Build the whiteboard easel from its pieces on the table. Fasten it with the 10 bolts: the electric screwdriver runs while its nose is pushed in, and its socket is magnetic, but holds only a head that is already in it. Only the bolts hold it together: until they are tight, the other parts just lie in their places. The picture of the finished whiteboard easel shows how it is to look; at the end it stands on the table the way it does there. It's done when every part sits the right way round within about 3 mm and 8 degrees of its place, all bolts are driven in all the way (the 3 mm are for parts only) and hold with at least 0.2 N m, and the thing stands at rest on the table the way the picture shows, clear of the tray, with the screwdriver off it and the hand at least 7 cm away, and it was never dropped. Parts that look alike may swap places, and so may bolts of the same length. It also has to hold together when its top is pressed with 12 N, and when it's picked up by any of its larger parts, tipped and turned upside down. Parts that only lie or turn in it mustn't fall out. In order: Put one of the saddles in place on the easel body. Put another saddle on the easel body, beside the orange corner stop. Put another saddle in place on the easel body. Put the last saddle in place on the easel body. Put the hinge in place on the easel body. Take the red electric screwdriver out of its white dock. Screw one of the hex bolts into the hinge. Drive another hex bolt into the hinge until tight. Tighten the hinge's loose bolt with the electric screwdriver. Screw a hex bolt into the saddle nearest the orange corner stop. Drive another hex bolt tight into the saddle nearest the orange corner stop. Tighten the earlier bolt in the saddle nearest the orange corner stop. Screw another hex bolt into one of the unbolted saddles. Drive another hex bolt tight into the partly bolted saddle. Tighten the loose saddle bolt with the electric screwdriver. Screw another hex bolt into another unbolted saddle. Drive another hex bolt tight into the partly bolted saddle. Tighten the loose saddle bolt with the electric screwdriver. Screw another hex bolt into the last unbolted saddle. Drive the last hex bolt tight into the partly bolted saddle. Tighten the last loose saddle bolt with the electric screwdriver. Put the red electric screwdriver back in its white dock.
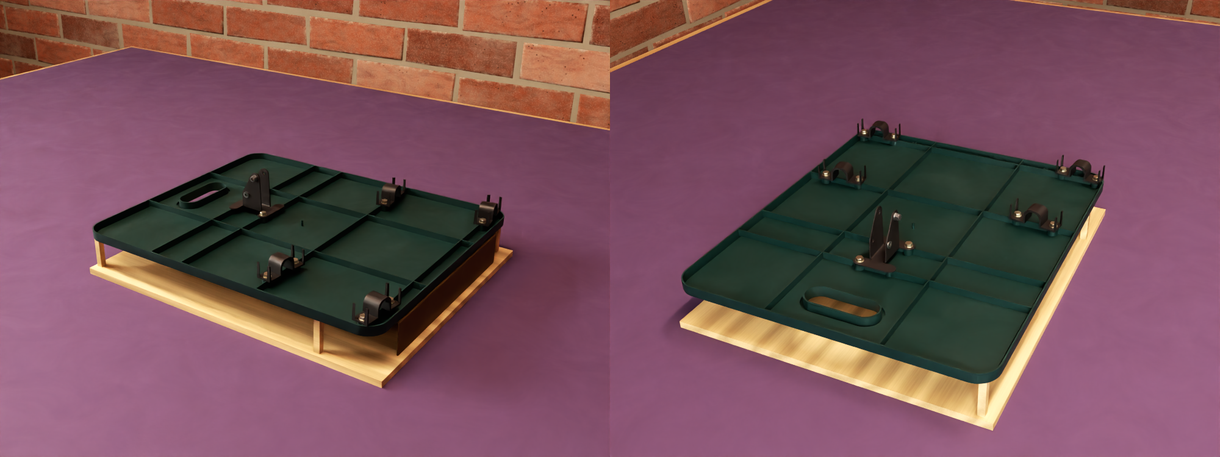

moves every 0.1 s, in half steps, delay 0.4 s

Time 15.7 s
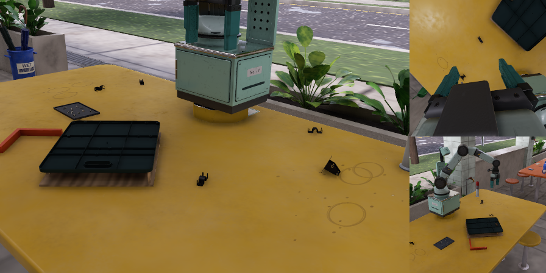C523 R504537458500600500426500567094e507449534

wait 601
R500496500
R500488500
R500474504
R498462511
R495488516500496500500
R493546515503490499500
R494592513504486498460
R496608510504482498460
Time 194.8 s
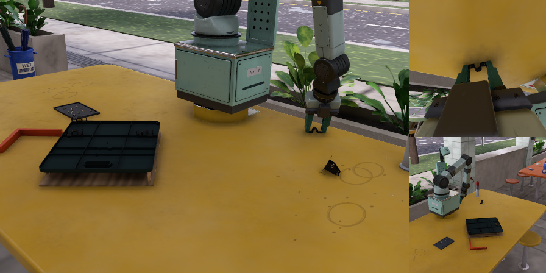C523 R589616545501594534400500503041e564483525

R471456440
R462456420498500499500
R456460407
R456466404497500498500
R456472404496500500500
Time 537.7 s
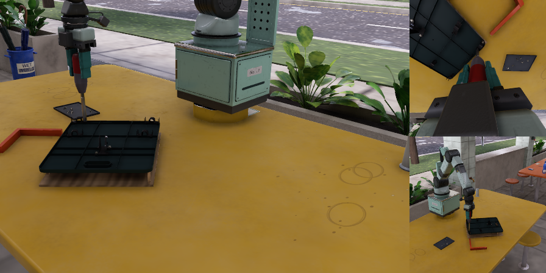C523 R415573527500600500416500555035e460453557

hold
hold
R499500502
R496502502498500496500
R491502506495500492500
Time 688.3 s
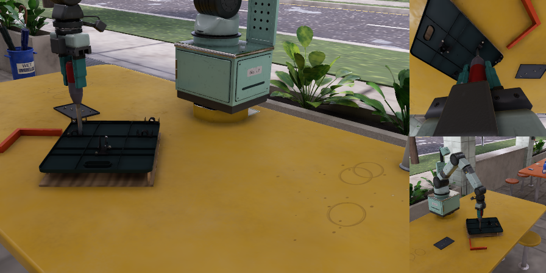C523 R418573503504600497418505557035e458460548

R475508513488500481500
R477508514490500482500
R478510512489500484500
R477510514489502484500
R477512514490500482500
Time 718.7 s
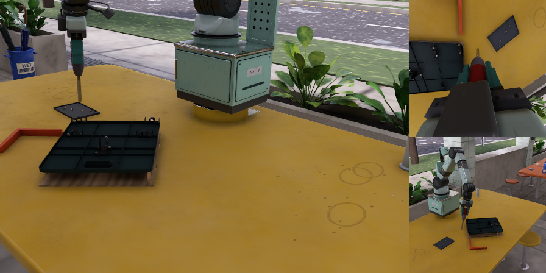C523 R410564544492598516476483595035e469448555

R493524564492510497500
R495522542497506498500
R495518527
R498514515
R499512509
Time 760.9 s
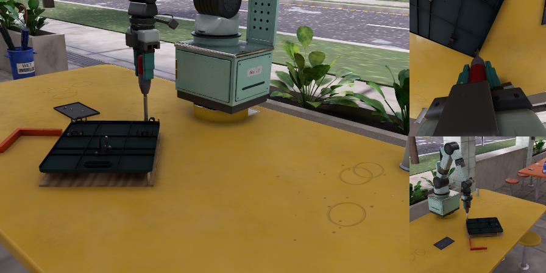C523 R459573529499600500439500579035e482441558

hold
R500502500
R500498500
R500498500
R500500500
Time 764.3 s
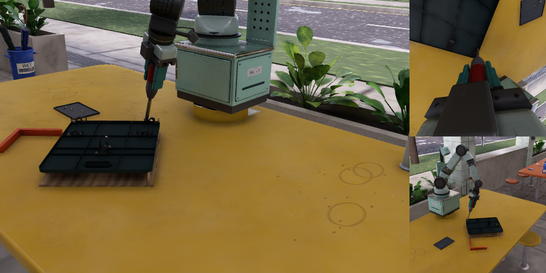C523 R467575518476591533444459572035e503450533

R501498498
R500496500
R501492498
R501490498
R500490500
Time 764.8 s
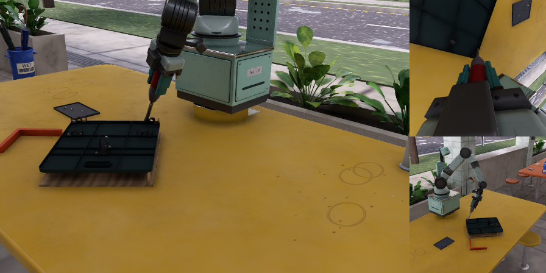C523 R469576515471587541447450568035e507455527

hold
R500496500
hold
hold
hold
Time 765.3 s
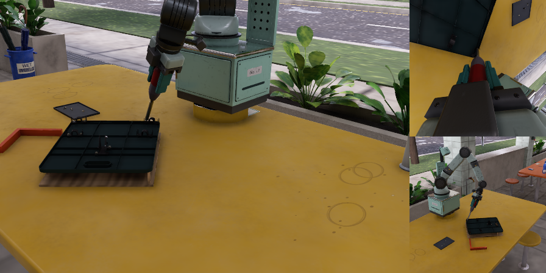C523 R469575515472587540447451569035e507454528

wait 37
R500492500
R499482502
R486474510
R469470523500498496500
R440470540498494487500
R413470557495490481500
R397474572494488475500
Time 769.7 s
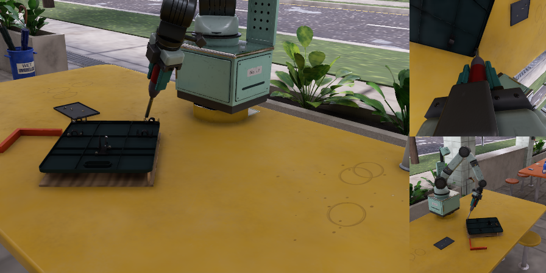C523 R468572516471587540446451568035e506452531

R395480579492486474500
R398486578489484477500
R400488575486480477500
R400492582482480480500
R405496585482480484500
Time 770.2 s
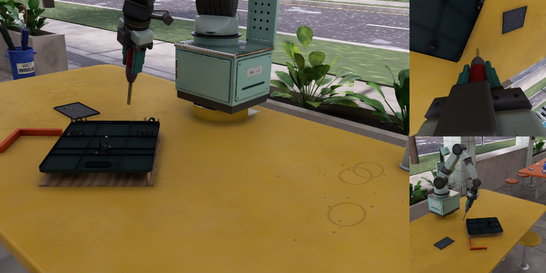C523 R445565532485593534432465565035e489445545

R409498587480478487500
R410500588479478489500
R415508588478478494500
R421516585480478497500
R437522572486484501500
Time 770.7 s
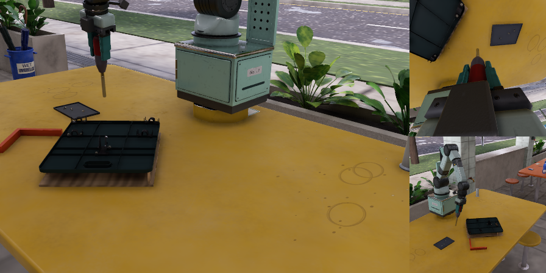C523 R420564553498599516417489555035e471444564

R452524550490490501500
R469522530
R478520520
R486516510
R493512507
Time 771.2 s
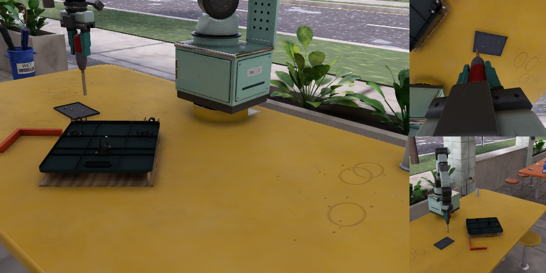C523 R401568573499600500409499542035e456450581

R495508504
R498506503
R500504500
hold
R501500498
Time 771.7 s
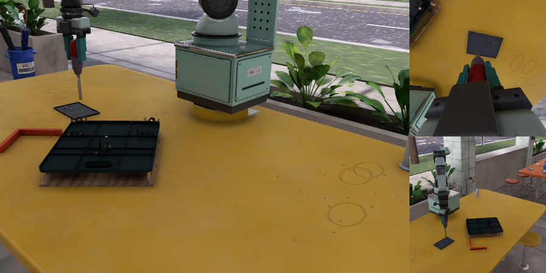C523 R398573576499600500409500541035e452453582

hold
hold
hold
hold
hold
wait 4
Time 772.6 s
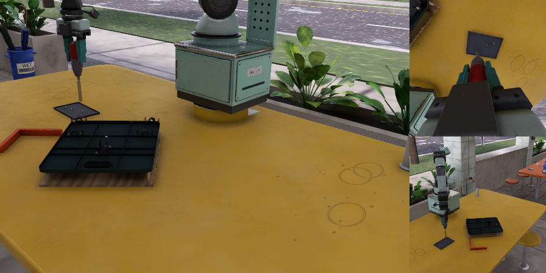C523 R398574576499600500409499541035e451453582

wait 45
R502500501
R502510501
R503520502
R506528501
R506530501
R503524502
R502518501
R500510500
R500506500
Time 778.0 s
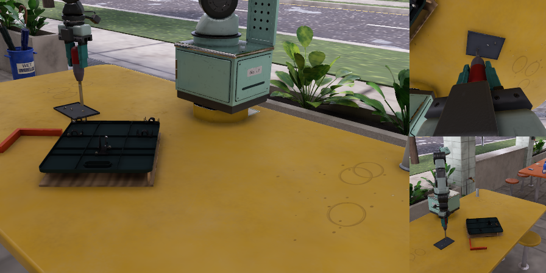C523 R399580577499600500409499541035e448456582

R500504500
R499502502500502500500
R499502506500508500500
R495502511500514500500
R492502516500520500500
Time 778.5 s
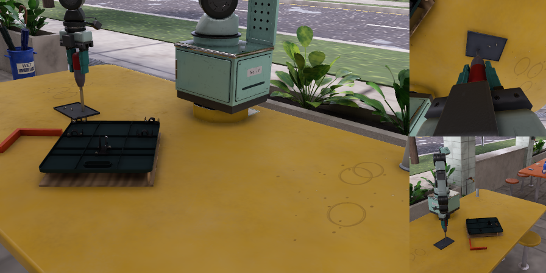C523 R399583577499600500409500541035e446458582

R490502520502526501500
R486502522502530501500
R485502524502532501500
R483502527502536501500
R486502527500538500500
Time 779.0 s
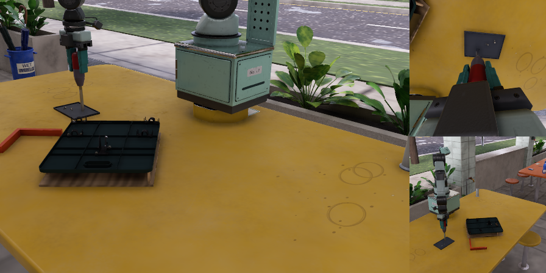C523 R398583580499600499416500554035e446458583

R485500528500540500500
R484500530502540501500
R483500527502538501500
R483502527500538500500
R485502528500536500500
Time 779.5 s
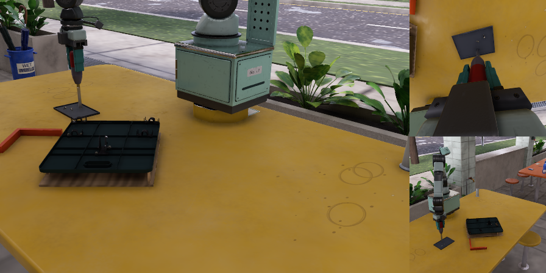C523 R394583587499600499439500579035e444460583

R486502527502534501500
R489502521502530501500
R490502520500526500500
R492502516500522500500
R493502512502516501500
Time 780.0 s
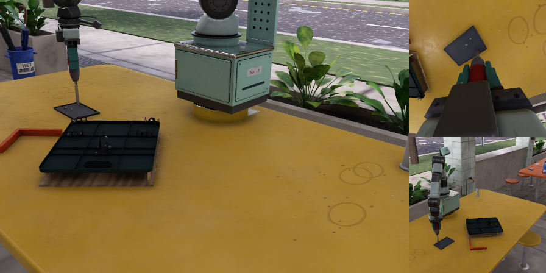C523 R389583594499600500469500595035e442462584

R496500507502508501500
R499496502
R498490496501496498500
R494486491504488493500
R484490483507474485500
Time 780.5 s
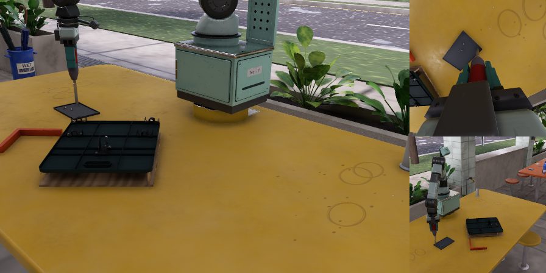C523 R387583597499600500486500599035e441464584

R477496476511460479500e474538463
R471502470515450472500
R471506463520444468500
R477510458523444470500
R481516451525444471500
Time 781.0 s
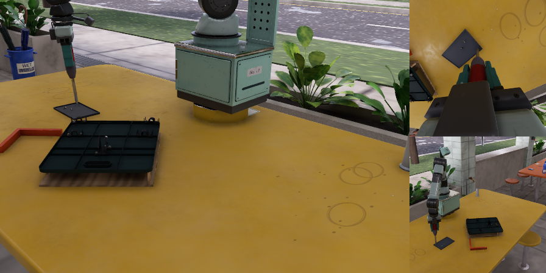C523 R385581594509599506469497595035e438467579

R489520446530444471500
R496522446531446472500
R504524444535448474500
R512528442538448476500
R520532444539448479500
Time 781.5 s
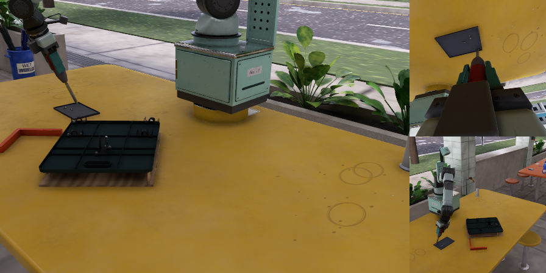C523 R379585582526589537424495565035e431486562

R523534455537454485500
R525532464532462489500
R522524476525474494500
R518518483518482494500
R512514488512486496500
